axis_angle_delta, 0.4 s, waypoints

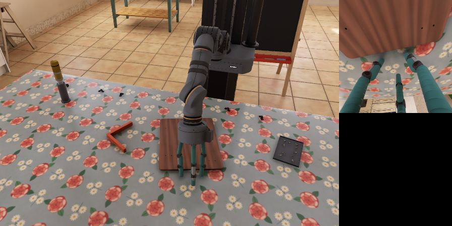R 798 52 25, 36 12 -93, -72 67 -19, 70. Base. Camera 1397 169 766, -76 -25 -60, -31 95 -1

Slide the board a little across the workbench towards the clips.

position: -0.4 -0.1 0.0; rotation: -0.55 0.18 -0.82 0.1; gripper: 7.0
base: 0.0 0.0 0.0
